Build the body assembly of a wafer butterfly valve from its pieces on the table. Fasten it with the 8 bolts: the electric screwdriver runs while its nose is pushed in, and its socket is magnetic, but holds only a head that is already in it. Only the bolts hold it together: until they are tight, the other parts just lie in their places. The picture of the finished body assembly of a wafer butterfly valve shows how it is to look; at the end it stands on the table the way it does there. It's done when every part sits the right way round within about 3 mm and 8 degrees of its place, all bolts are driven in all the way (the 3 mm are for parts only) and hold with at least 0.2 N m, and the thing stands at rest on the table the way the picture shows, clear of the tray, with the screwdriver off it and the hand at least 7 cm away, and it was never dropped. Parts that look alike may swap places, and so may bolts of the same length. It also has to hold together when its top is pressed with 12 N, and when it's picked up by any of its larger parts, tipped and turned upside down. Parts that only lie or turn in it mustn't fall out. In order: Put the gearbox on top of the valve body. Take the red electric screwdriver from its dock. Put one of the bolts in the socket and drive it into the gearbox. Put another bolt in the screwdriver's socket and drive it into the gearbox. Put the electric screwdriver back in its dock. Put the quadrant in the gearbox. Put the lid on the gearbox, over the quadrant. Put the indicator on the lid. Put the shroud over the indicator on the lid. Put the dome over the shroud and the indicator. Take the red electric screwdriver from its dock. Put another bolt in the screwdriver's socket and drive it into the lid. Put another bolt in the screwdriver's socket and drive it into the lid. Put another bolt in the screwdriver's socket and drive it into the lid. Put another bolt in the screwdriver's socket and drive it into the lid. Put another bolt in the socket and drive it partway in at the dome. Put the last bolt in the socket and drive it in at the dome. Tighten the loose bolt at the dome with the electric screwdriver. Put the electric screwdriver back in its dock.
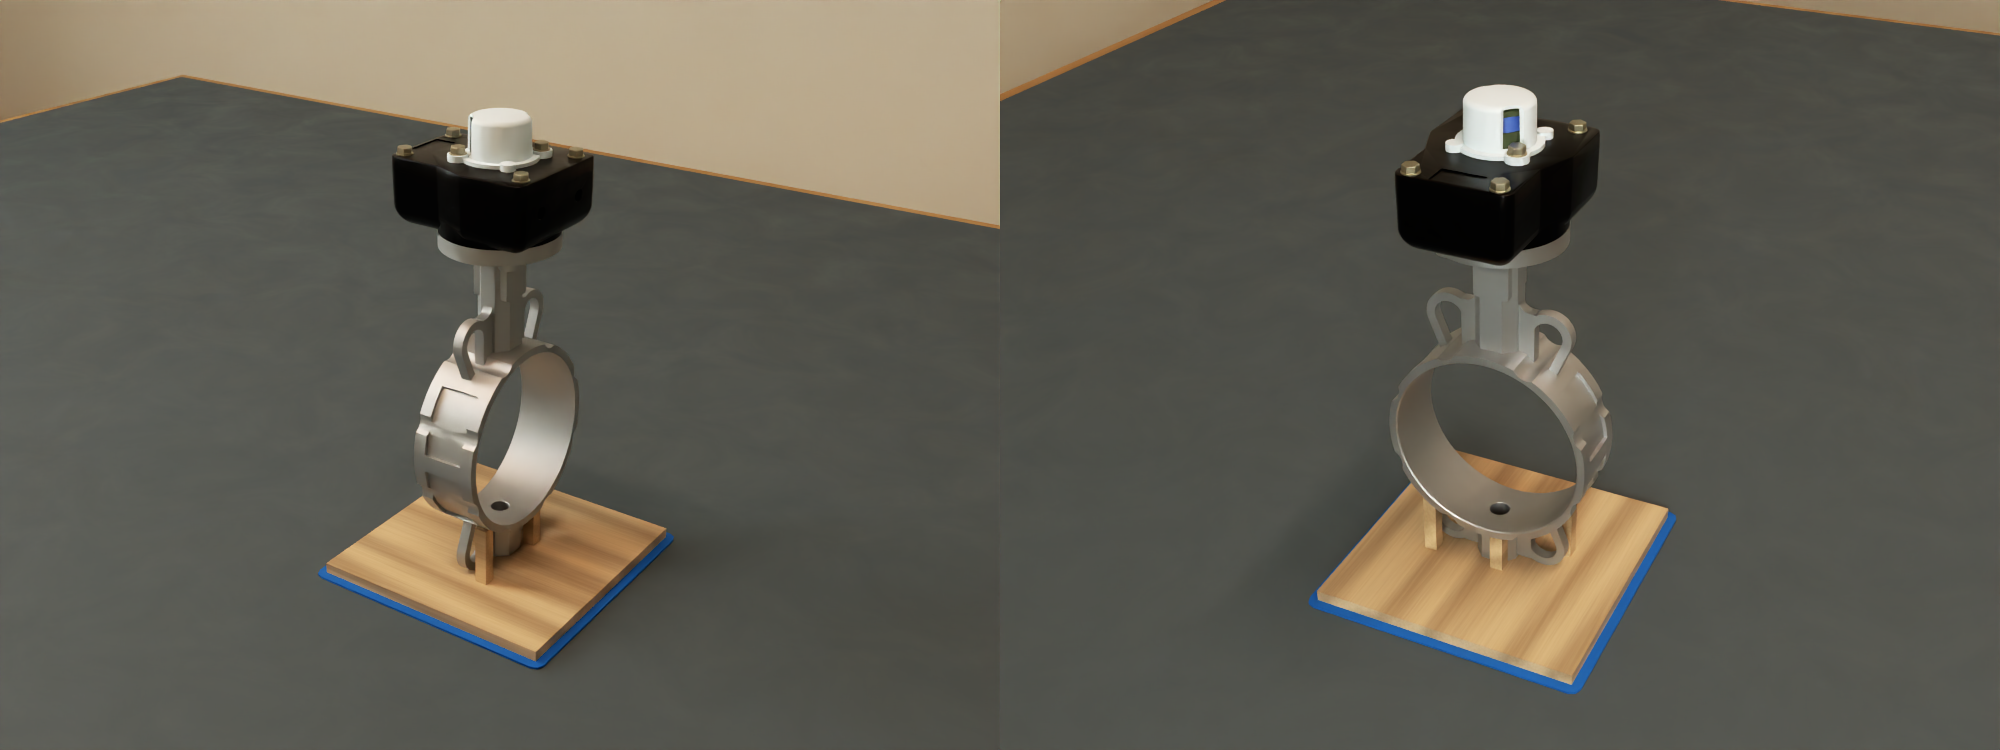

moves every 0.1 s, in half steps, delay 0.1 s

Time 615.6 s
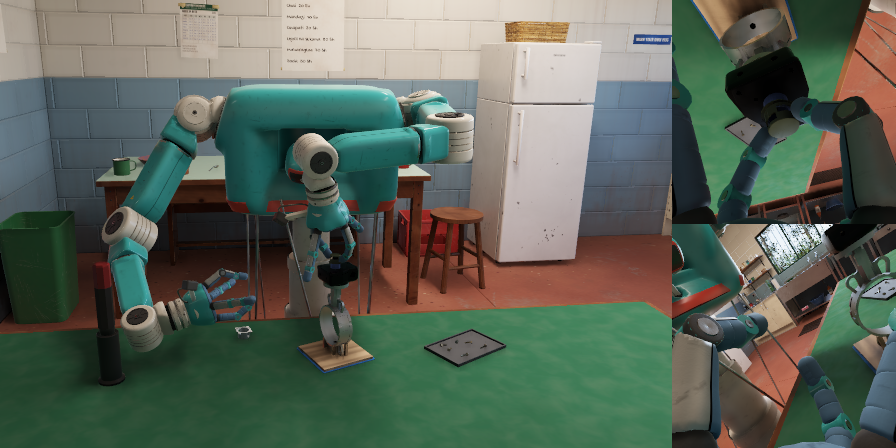C515 R454616537589475539529595494035t500476623i596500609m500524623r404500609e382599578 L499595530519595526419500559020t500516623i590500614m500483623r411500614e555539548

hold
hold
hold
hold
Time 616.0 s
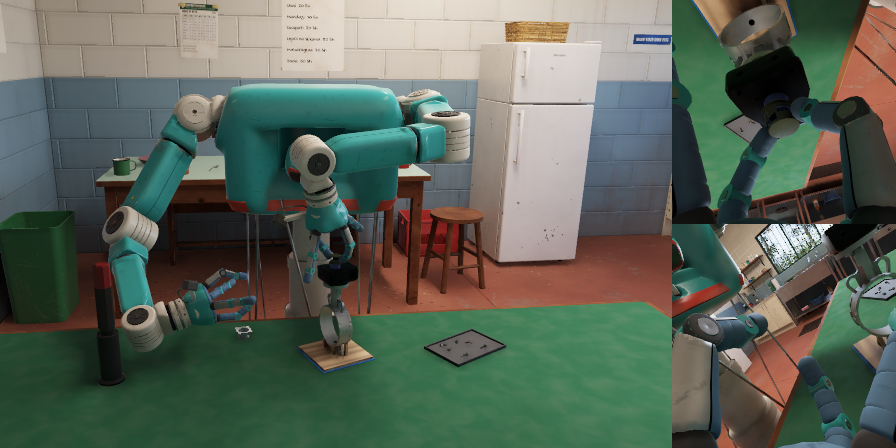C515 R454617537589475539529595494035t500476623i596500609m500524623r404500609e383599578 L499595530520594527419500559020t500516623i590500614m500483623r411500614e553539548

hold
L500496502
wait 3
L500496502
hold
hold
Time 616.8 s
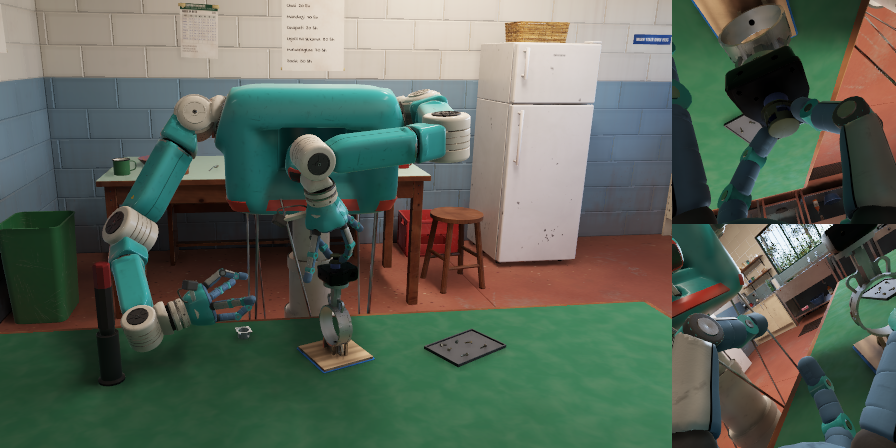C515 R454617537589475539529595494035t500476623i596500609m500524623r404500609e383599578 L499595530520594527419500559020t500516623i590500614m500483623r411500614e553539548

hold
hold
hold
hold
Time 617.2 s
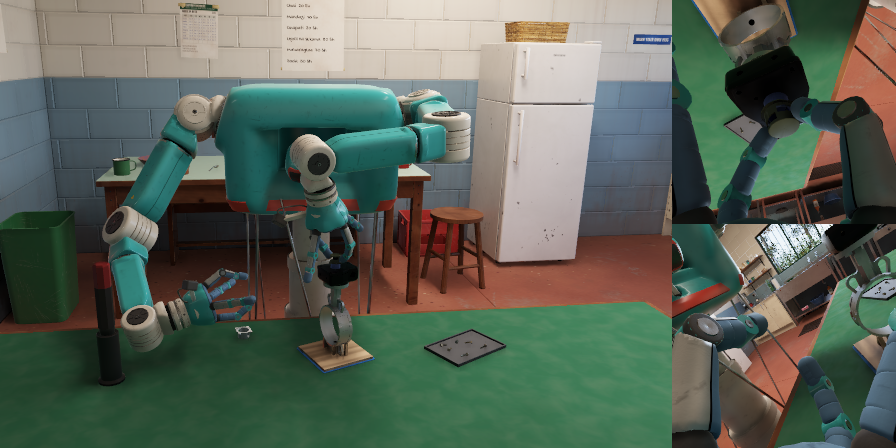C515 R454617537589475539529595494035t500476623i596500609m500524623r404500609e383599578 L499595530520594527419500559020t500516623i590500614m500483623r411500614e553539548

hold
hold
hold
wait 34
L500502502
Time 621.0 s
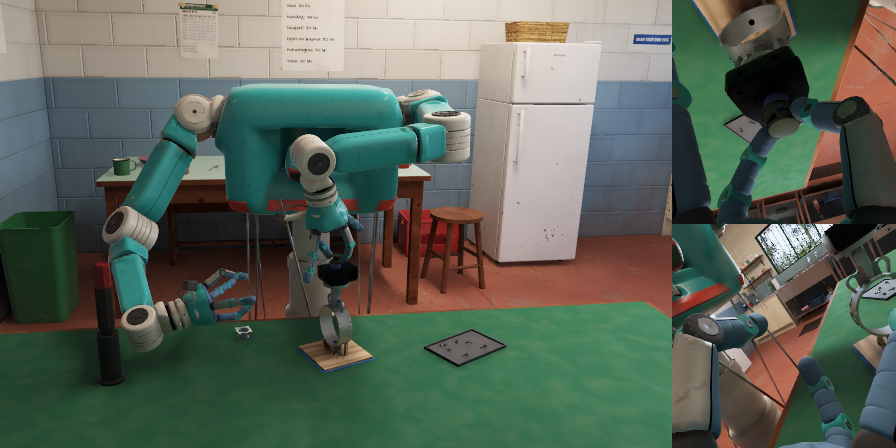C515 R454617537589475539529595494035t500476623i596500609m500524623r404500609e383599578 L499595530520594527419500559020t500516623i590500614m500483623r411500614e553539548

L500508502i502500498m500502499
L498510502
L498508502t500499499i503500498r499500499
hold
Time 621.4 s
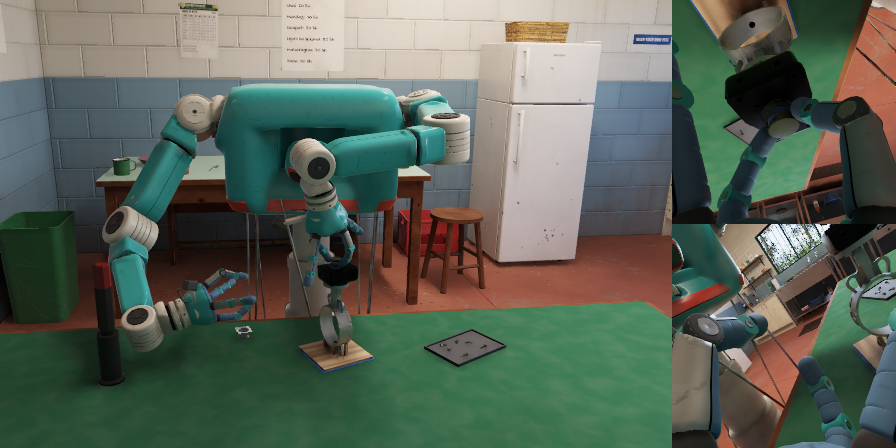C515 R454617537589475539529595494035t500476623i596500609m500524623r404500609e383599578 L499597530520594527419500559020t500516623i589500614m500483623r411500614e553540548

hold
L500498502r499500499
hold
Li502500498
hold
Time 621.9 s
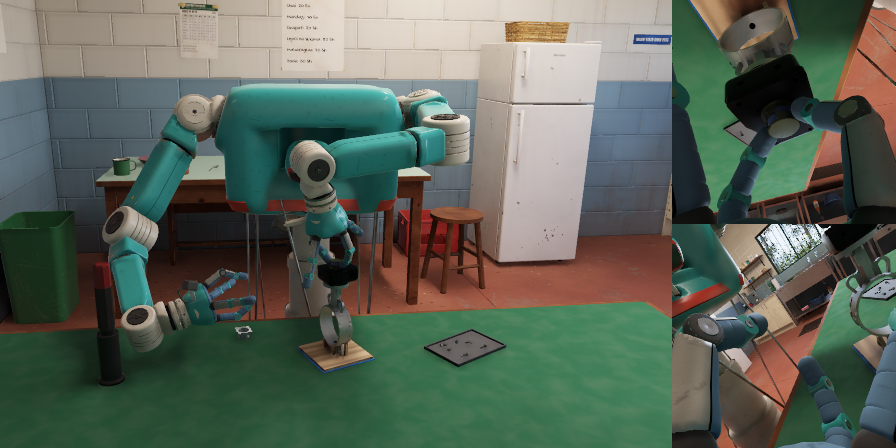C515 R454617537589475539529595494035t500476623i596500609m500524623r404500609e383599578 L499598530520594527419500559020t500516622i591500613m500483623r409500613e553540548

Lr499500500
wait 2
Lr500500499
Lr499500499
hold
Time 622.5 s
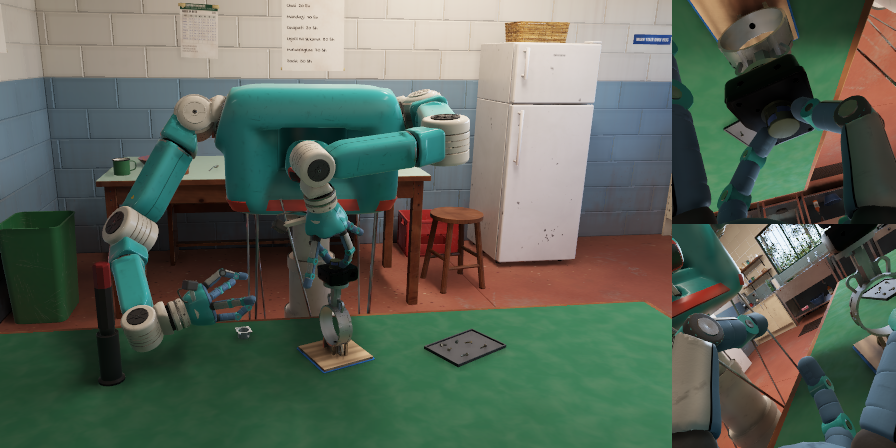C515 R454617537589475539529595494035t500476623i596500609m500524623r404500609e383599578 L499598530520594527419500559020t500516622i590500614m500483623r408500612e553540548

hold
Lt500499500
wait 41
Li503500498m500501500
Lt500499500i501500499r499500499
Lt500501500i501500500m500499500r499500500
Lt500503500i499500501m500498500
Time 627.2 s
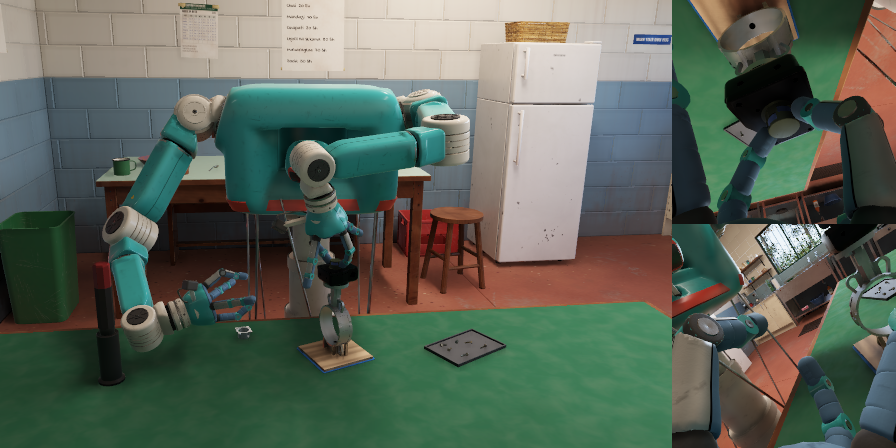C515 R454617537589475539529595494035t500476623i596500609m500524623r404500609e383599578 L499598530520594527419500559020t500516623i591500613m500483623r409500613e553540548

Lt500504500m500496500r499500499
Lt500505500i499500501m500495500
Lt500504500i503500498m500495500r497500498
Lt500503500i504500496r496500497
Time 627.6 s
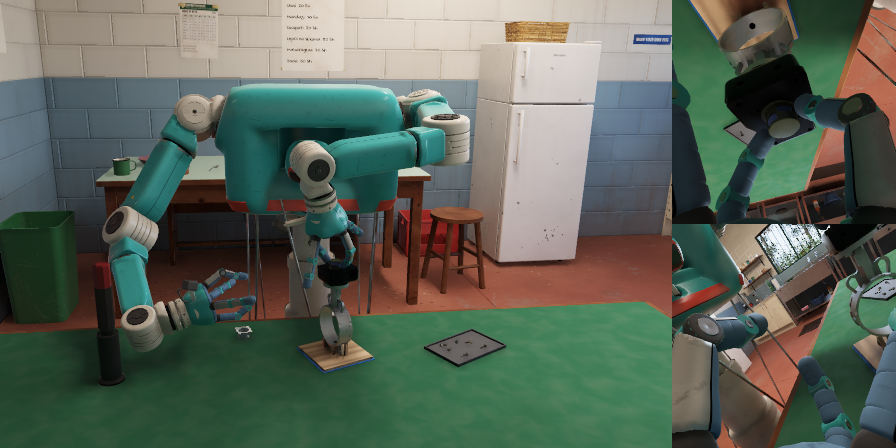C515 R454617537589475539529595494035t500476623i596500609m500524623r404500609e383599578 L499598530520594527419500559027t500520623i590500614m500480623r409500613e553540548

Lr496500496
hold
Li506500495r498500498
hold
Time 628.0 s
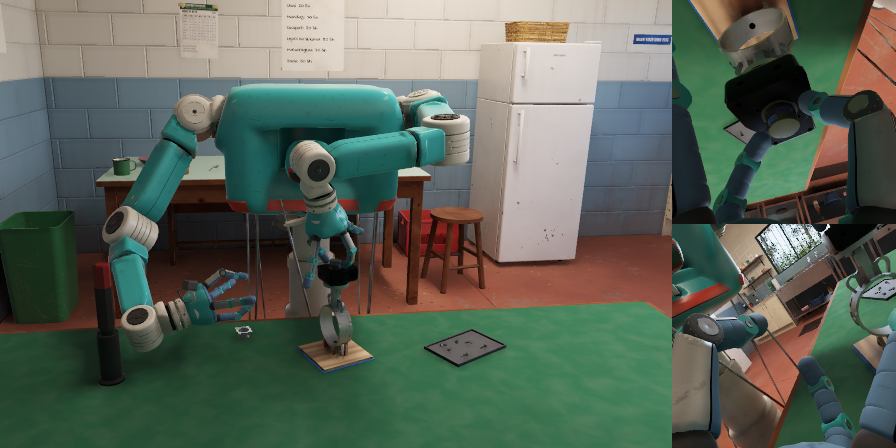C515 R454617537589475539529595494035t500476623i596500609m500524623r404500609e383599578 L499598530520594527419500559033t500523623i591500613m500477623r407500611e553540548

hold
Li502500498
Lr497500497
Lr497500497
hold
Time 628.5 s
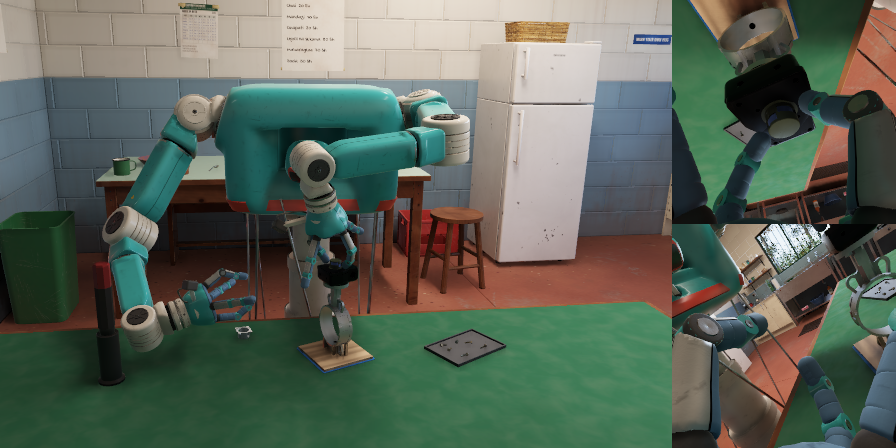C515 R454617537589475539529595494035t500476623i596500609m500524623r404500609e383599578 L499598530520594527419500559033t500523623i596500609m500477623r406500611e553540548

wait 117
R499496506497500505500t500498500m500502500 L498488500
R499498516493500516500 L493468495
R499500527488500526500 L499454496e500456498
R498502533486500533500e445484520 L527454503494500503500
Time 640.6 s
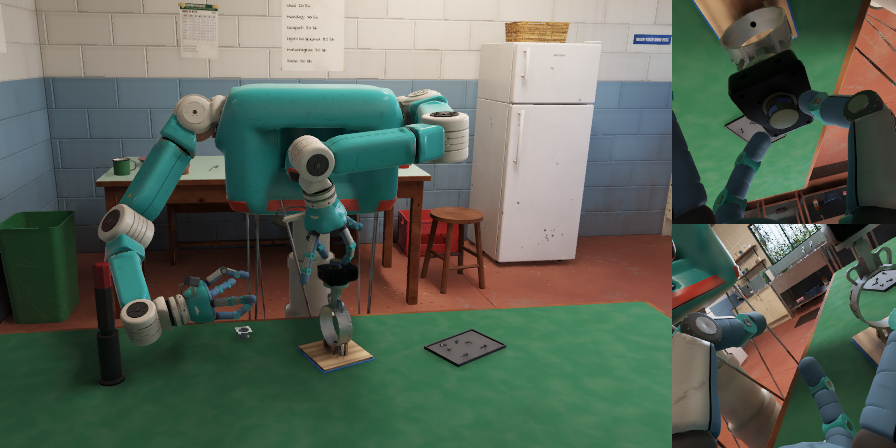C515 R454617539590484540522597490038t500474623i596500609m500525623r404500609e380598579 L499594529520594527419500559033t500523623i596500609m500477623r406500611e552539548

R498502535484498533500 L559466514491500508500
R500500533484498533500 L584482528488500510500
R500504535486500533500 L596500538488500510500
R496500533484500533500 L598500539486500511500
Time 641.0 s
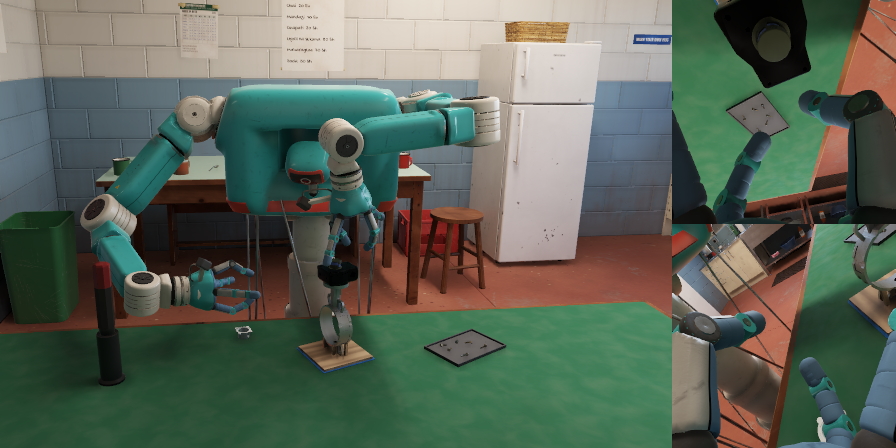C515 R454619547590514540495597478039t500474623i596500609m500526623r404500609e366592583 L515590534514597518419500559033t500523623i596500609m500477623r406500611e574531551

R495500531484498533500 L601500541486500511500
R499500529484498533500 L603498541488500510500
R501502526486500533500 L601496541488500510500
R498502523486500533500 L597494544486500511500
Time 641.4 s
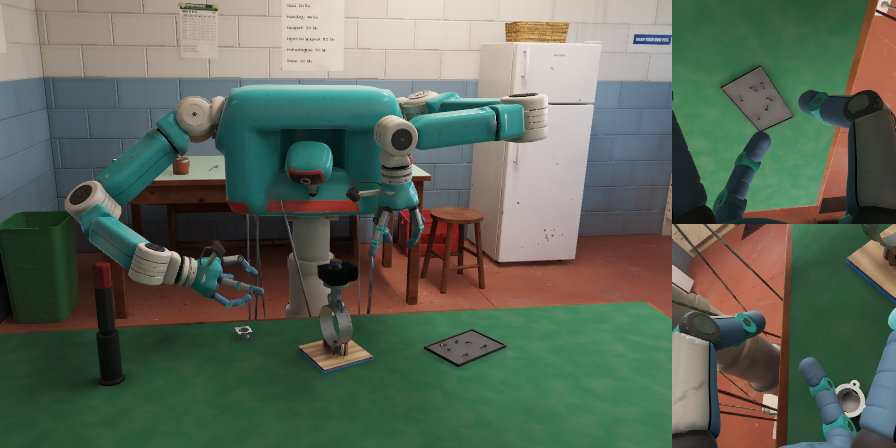C515 R453620552584538538474591467039t500474623i596500609m500526623r404500609e360586584 L534590541507599509419500559033t500523623i596500609m500477623r406500611e594530560

R495500519484498533500 L589494541487500508500
R498500513484498533500 L570496530491500506500
R499502506484498533500 L546496518495500505500
R498502502484500533500 L522496508
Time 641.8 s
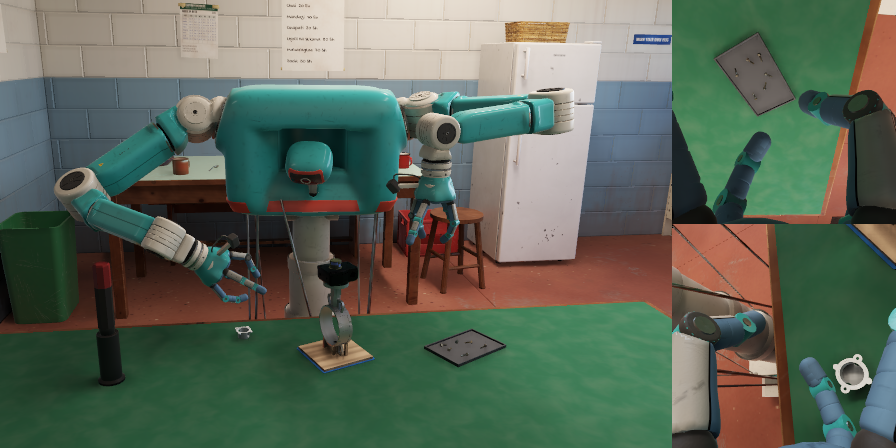C515 R453622556571562533453577457039t500474623i596500609m500526623r404500609e356578580 L551590548501600501419500559033t500523623i596500609m500477623r406500611e614528578

R500502502486500533500 L505496503
R500502498486498533500
R499500494484498533500
R500500490484500533500
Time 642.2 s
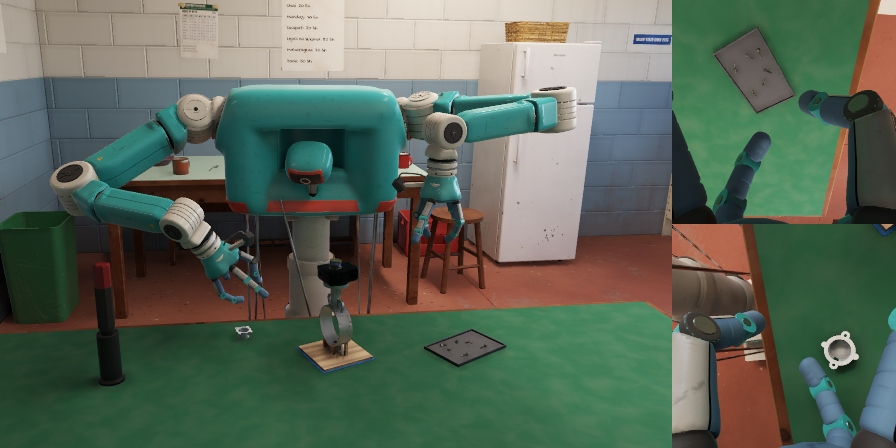C515 R452624555553581525437558449039t500474623i596500609m500526623r404500609e358573573 L552590549500600500419500559033t500523623i596500609m500477623r406500611e616528581

R502502489484500533500
R502502487484498533500
R500502486484498535500e541488454
R497502484486500535500
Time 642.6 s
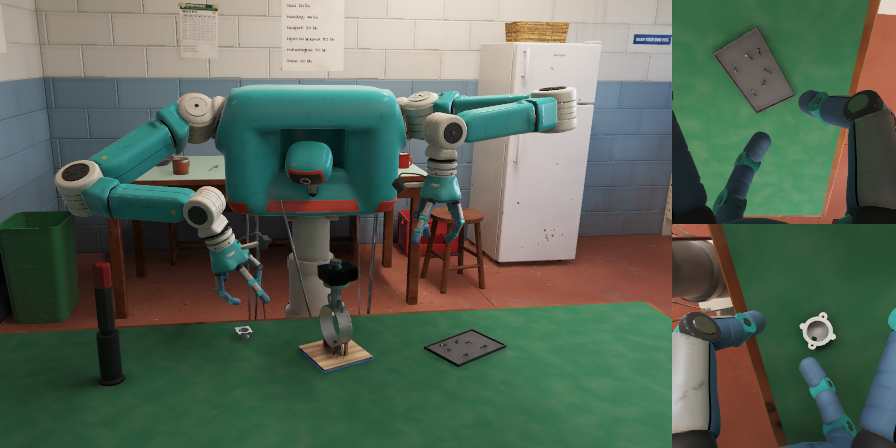C515 R451625552531594515426534443039t500474623i596500609m500526623r404500609e364571565 L552590549500600500419500559033t500523623i596500609m500477623r406500611e616528581

R499504484486500533500
R499504484484500533500
R500510486485498529500
R498524490489498520500
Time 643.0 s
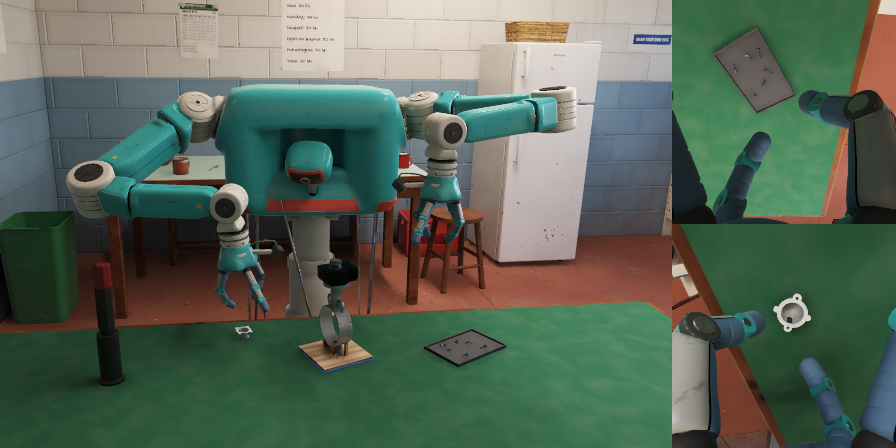C515 R451627548507600504420508440039t500474623i596500609m500526623r404500609e374570556 L552590549500600500419500559033t500523623i596500609m500477623r406500611e616528581

R497530496494500511500
R498518500
hold
hold
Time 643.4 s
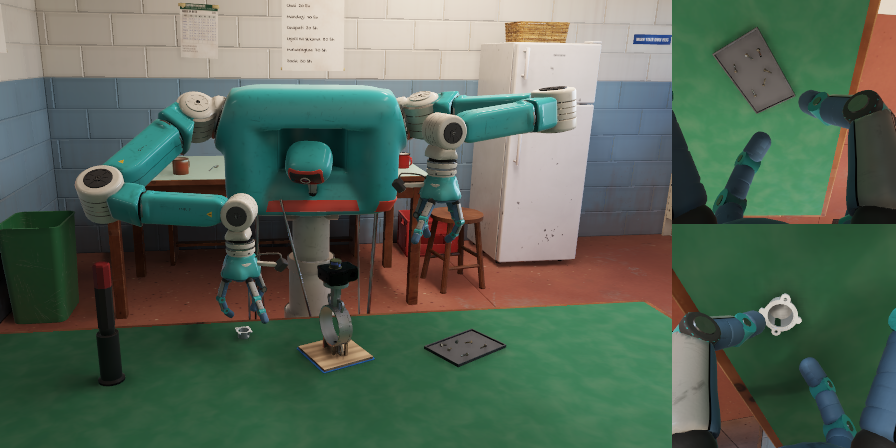C515 R450632547500600500420500440039t500474623i596500609m500526623r404500609e379572554 L552590549500600500419500559033t500523623i596500609m500477623r406500611e616528581

hold
hold
hold
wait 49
R498512502
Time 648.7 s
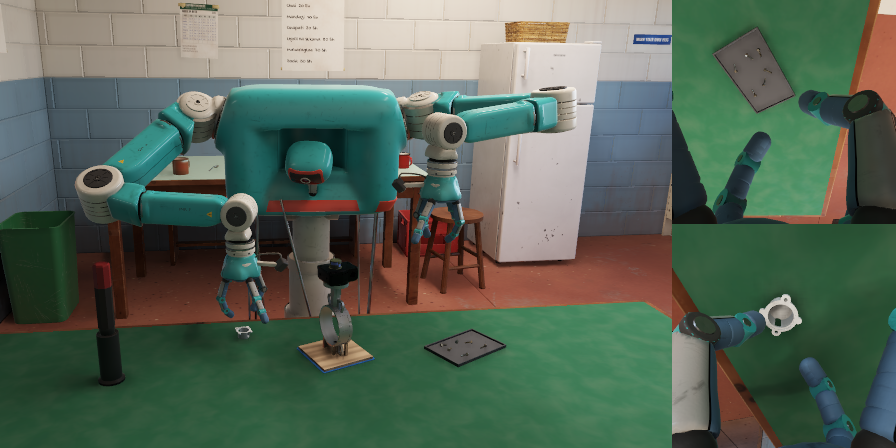C515 R450632547500600500420500440039t500474623i596500609m500526623r404500609e378572554 L552590549500600500419500559033t500523623i596500609m500477623r406500611e616528581

R499534504500500502500
R501546504
R502546502
R502538502
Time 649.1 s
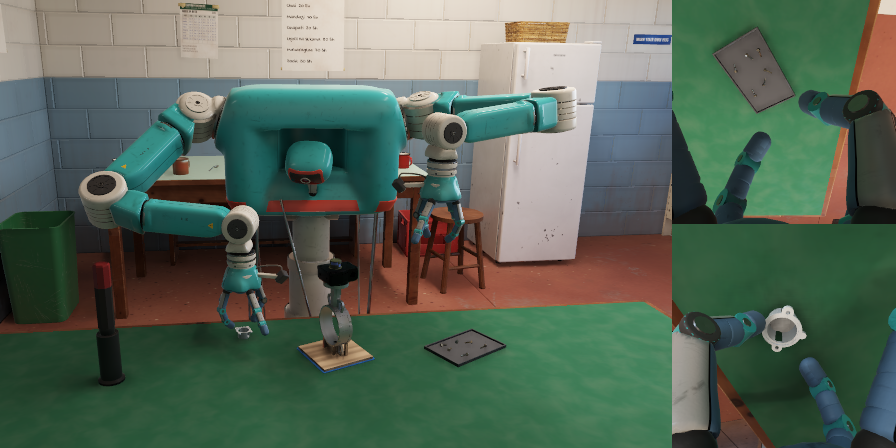C515 R450640547499600500420499440039t500474623i596500609m500526623r404500609e379575556 L552590549500600500419500559033t500523623i596500609m500477623r406500611e616528581

R502528502e504510501
R502514500
hold
hold
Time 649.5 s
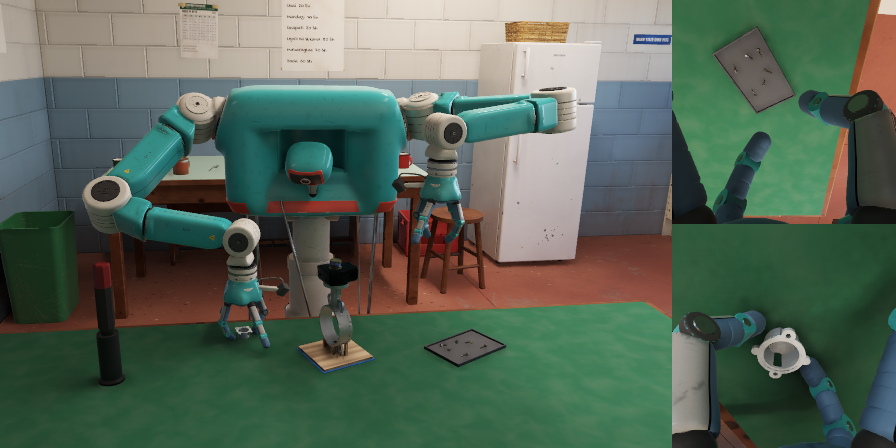C515 R450646547499600500420499440039t500474623i596500609m500526623r404500609e381578557 L552590549500600500419500559033t500523623i596500609m500477623r406500611e616528581

hold
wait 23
R501496504
Rt500504500m500495500
R501496504t500505500
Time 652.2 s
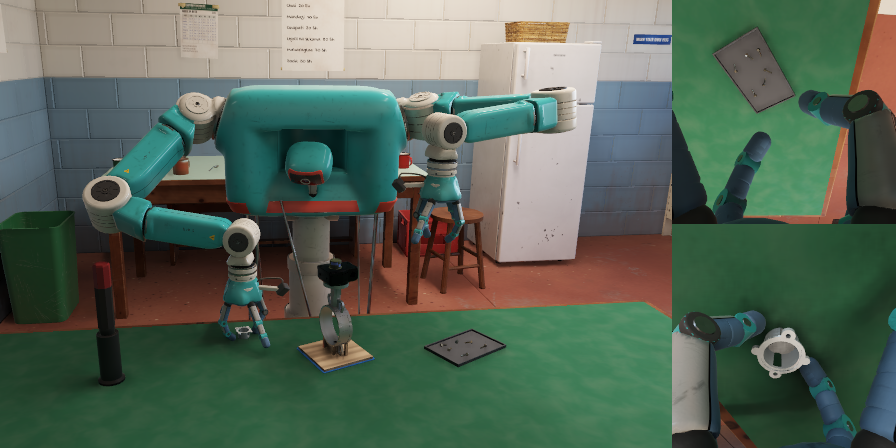C515 R450646547499600500420499440039t500474623i596500609m500526623r404500609e381578557 L552590549500600500419500559033t500523623i596500609m500477623r406500611e616528581

Rt500505500m500495500
Rt500505500m500494500
Rt500501500m500498500
Rt500503499i499500501m500495498r502500502
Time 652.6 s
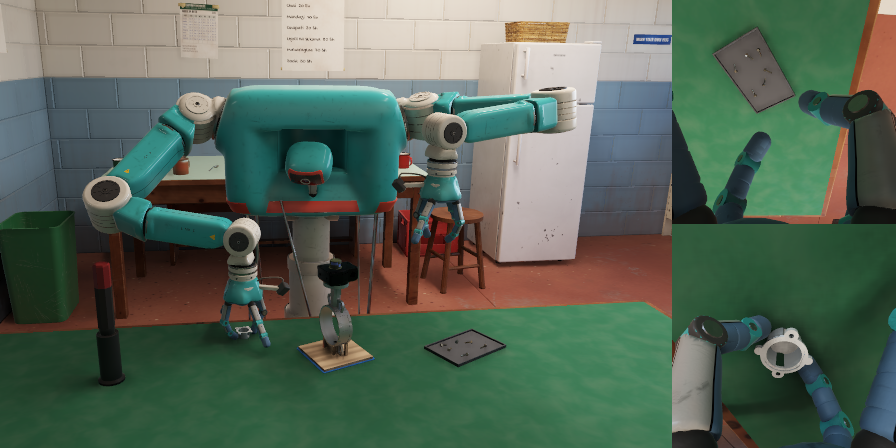C515 R451646547499600500420499440027t500480623i596500609m500520623r404500609e381578557 L552590549500600500419500559033t500523623i596500609m500477623r406500611e616528581

Rt500503499i498500502m500495498r504500503
Ri497500503r504500504
Rm500497499r505500504
Ri498500502
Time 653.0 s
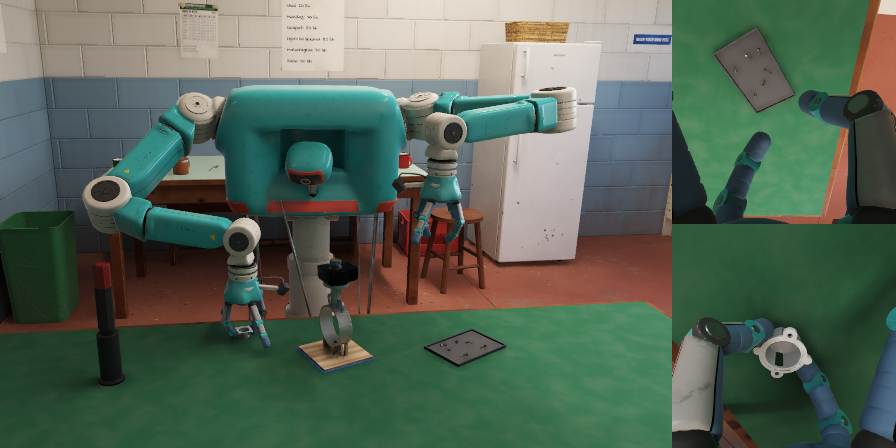C515 R451646547499600500420499440023t500481623i595500610m500518622r407500611e381578557 L552590549500600500419500559033t500523623i596500609m500477623r406500611e616528581

Rr502500501
Ri499500501r502500501
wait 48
R500490502 Lt500501500m500499500
R500472502
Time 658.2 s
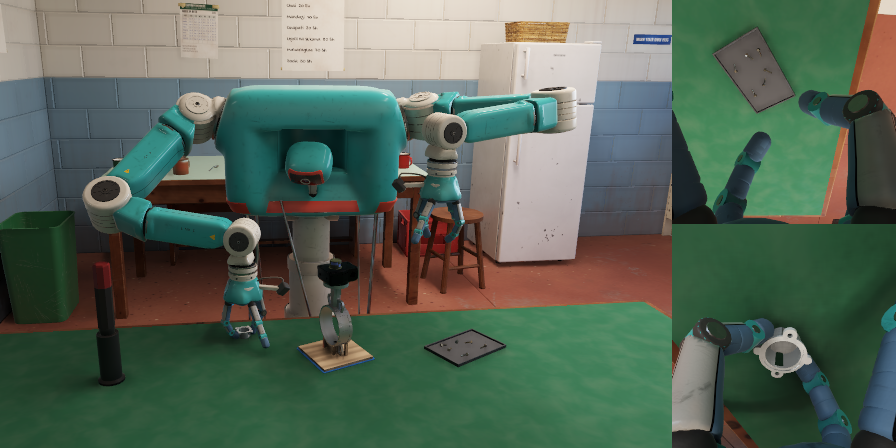C515 R451646547499600500420499440023t500481623i592500612m500518623r411500614e381578557 L552590549500600500419500559033t500523623i596500609m500477623r406500611e616528581

R500454502500502498500 L494492499500496502500
R502440498503504491500 L479482494505486505500
R503440493507506484500 L463470486510476508500
R504458487510508476500 L456466483510470510500
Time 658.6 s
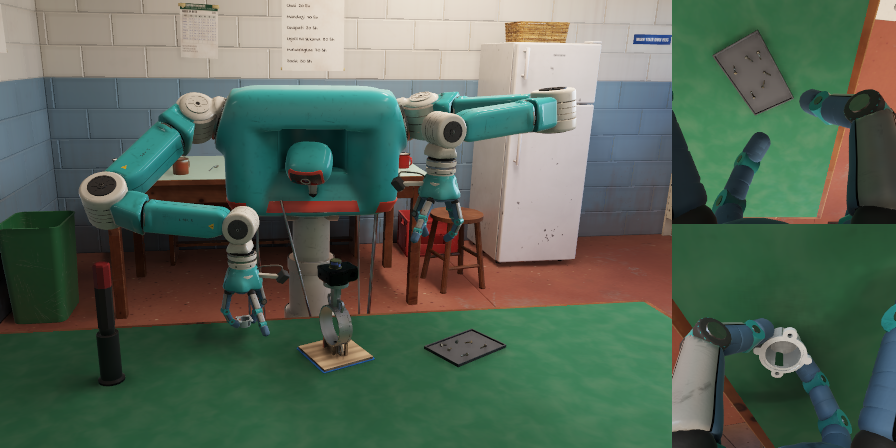C515 R451637547502600501419502441023t500481623i592500612m500518623r411500614e379575556 L550588548498600502417497555035t500524623i596500609m500476623r406500611e615528580

R503474481511510470500 L454468484510468512500
R502480479513512467500 L452476484512468512500
R504480477513512467500 L450484482512468512500
R504480477513512467500 L454490482512466512500
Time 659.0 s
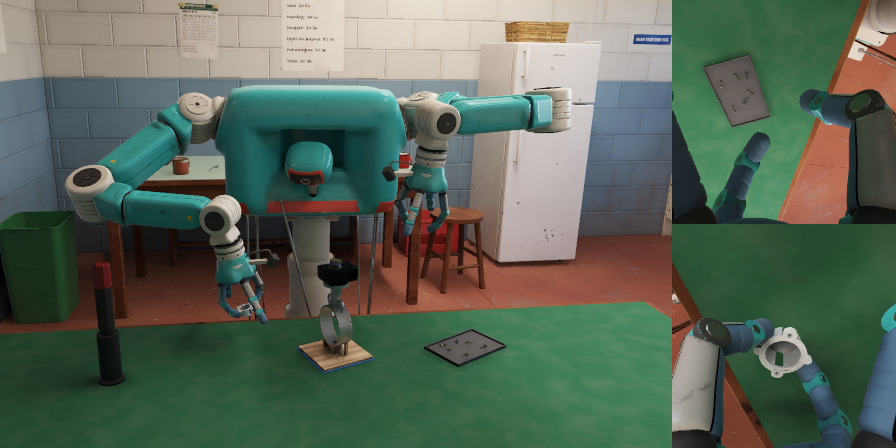C515 R452631544522597508418523448023t500481623i592500612m500518623r411500614e371572560 L540583544489599509407486534035t500524623i596500609m500476623r406500611e610528574

R504478479513512467500 L458496481512466512500
R505480483513512467500e476500525 L458500481512468512500
R507482483512512465500 L454498480513468514500
R507482481512512465500 L452494480511468514500
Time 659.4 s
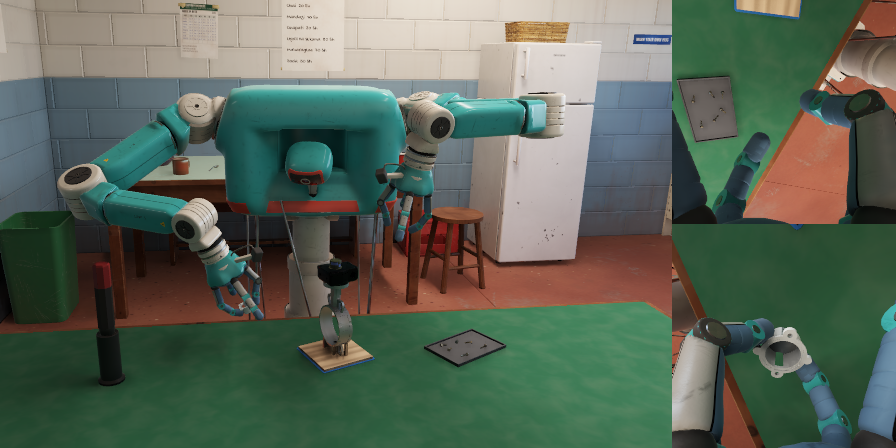C515 R454627539546588514422547458023t500481623i592500612m500518623r411500614e365573565 L530582540477596514403476509035t500524623i596500609m500476623r406500611e606530569

R507480481513512467500 L452492482510468512500
R505478483513514467500 L452492482512466512500
R505480483513514467500 L452496480512466512500
R505482483513512467500 L452498482512468512500
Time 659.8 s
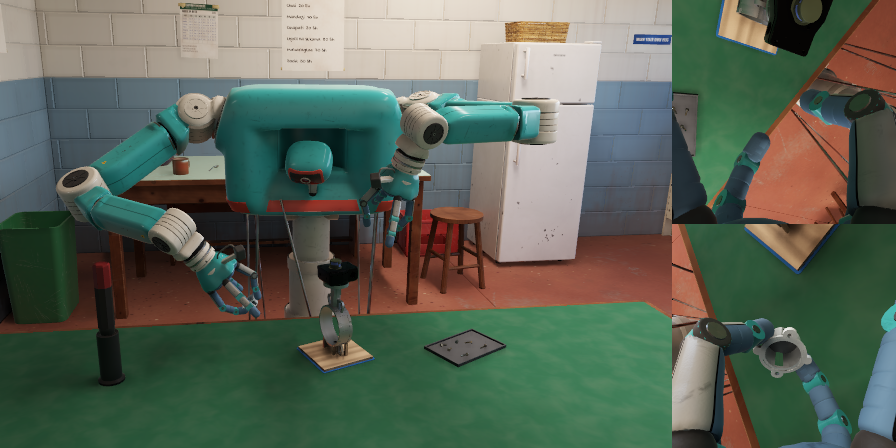C515 R456622534570570516435571473023t500481623i592500612m500518623r411500614e362577571 L518581535463592515408466479035t500524623i596500609m500476623r406500611e600533564

R509480482511512468500 L454500484512468512500
R509480482511512468500 L454498484510466512500
R509480482512512465500 L452496484510466512500
R507480483512512465500 L452496482512468512500
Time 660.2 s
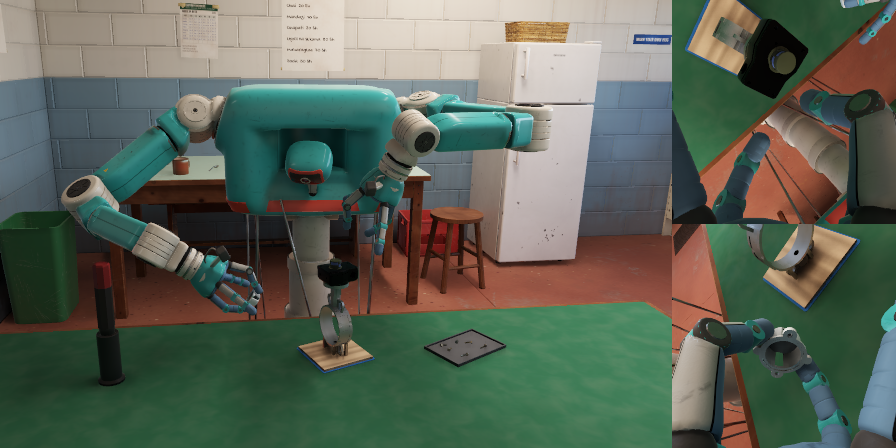C515 R458619531584552515450585483023t500481623i592500612m500518623r411500614e363582575 L509582531453587513418462457035t500524623i596500609m500476623r406500611e597536561

R505480483513512467500 L452498482512468512500
R507480483513512467500 L452496482512466512500
R507480484513512467500 L452498482511466514500
R507482484513512467500 L452500484510468512500
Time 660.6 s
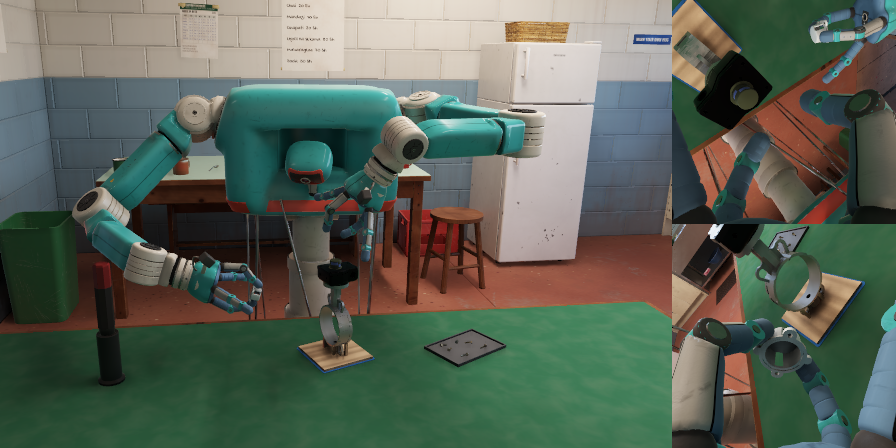C515 R460614526596525510475597497023t500481623i592500612m500518623r411500614e369592581 L497581526441581507437461433035t500524623i596500609m500476623r406500611e591539558

R507484483513512467500 L455506486512468512500
R507484481513512467500 L456514483512468512500
R505482481513512467500 L458526483512466512500
R507482483513514467500 L454536484510466512500
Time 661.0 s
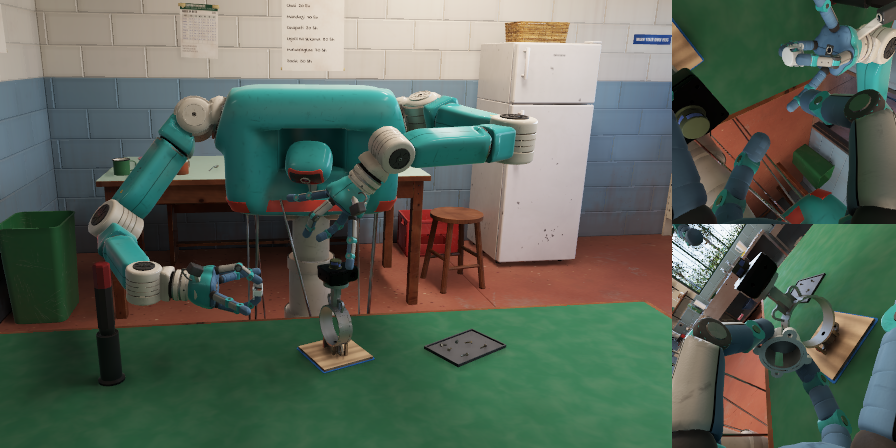C515 R461610521600500502499600507023t500481623i592500612m500518623r411500614e376599584 L487584522434575499459463417035t500524623i596500609m500476623r406500611e586542556

R507484483511512468500 L451542484510470512500
R507484484509510470500 L447546485508478509500e459524487
R506486489508510476500 L449546487505484505500
R503492495506506487500 L456538492
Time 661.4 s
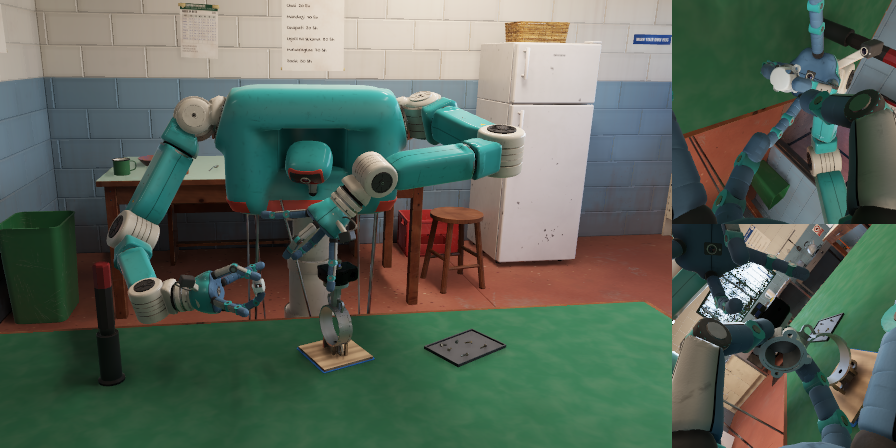C515 R463607518598480494520597514023t500481623i592500612m500518623r411500614e382604586 L478593519429570491478467408035t500524623i596500609m500476623r406500611e581547554

L469528497
L486514500
L496502501
hold
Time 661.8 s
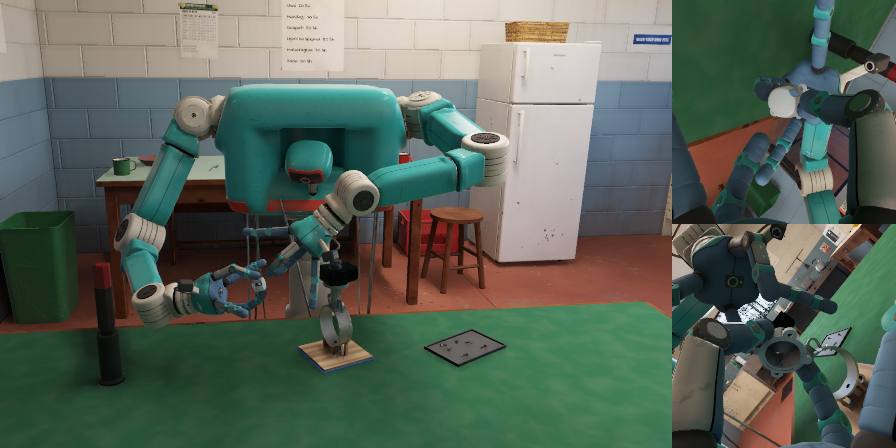C515 R463607517596475491527595516023t500481623i592500612m500518623r411500614e384605587 L471600517429570490481467407035t500524623i596500609m500476623r406500611e574551553

hold
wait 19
Rm500498500
hold
Rt500502499
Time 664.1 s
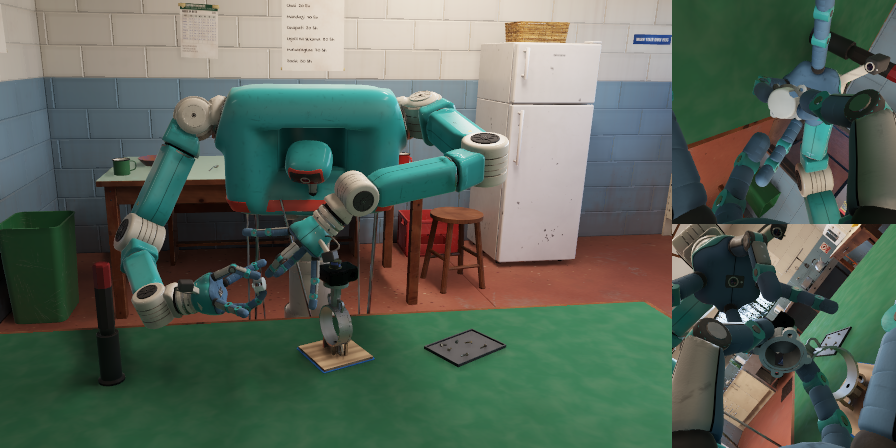C515 R463607517596475491526595516023t500481623i592500612m500518623r411500614e384605587 L471600517429570489481467407035t500524623i596500609m500476623r406500611e574551553

Rt500503499m500497499
hold
Rm500496498
hold
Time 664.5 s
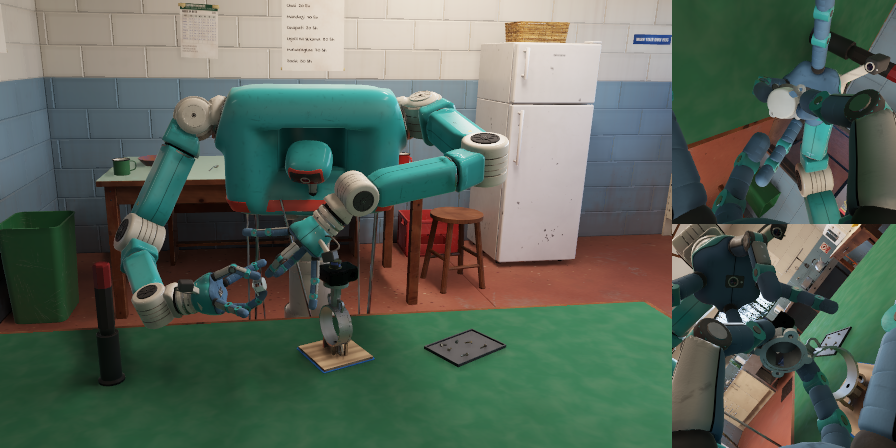C515 R463607517596475491526595516023t500482622i592500612m500518623r411500614e384605587 L471600517429570489481467407035t500524623i596500609m500476623r406500611e574551553

hold
hold
Rt500502499
hold
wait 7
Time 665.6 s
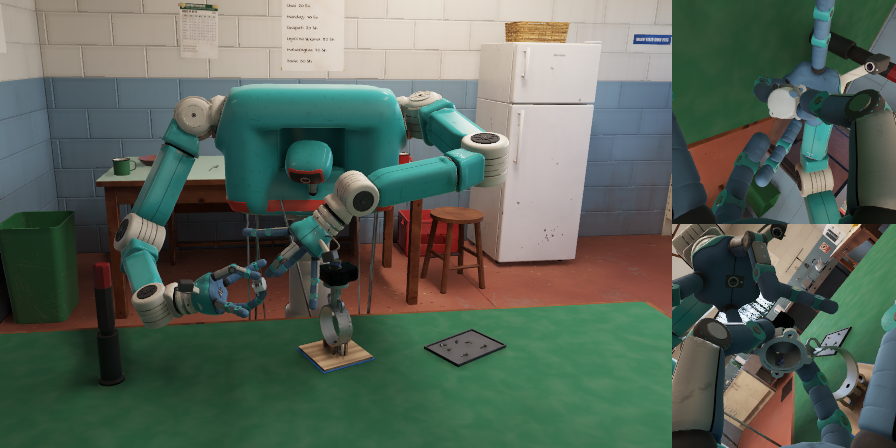C515 R463607517596475491526595516023t500482623i592500612m500518623r411500614e384605587 L471600517429570489481467407035t500524623i596500609m500476623r406500611e574551553

hold
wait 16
L494500503
L486506502
L482512501
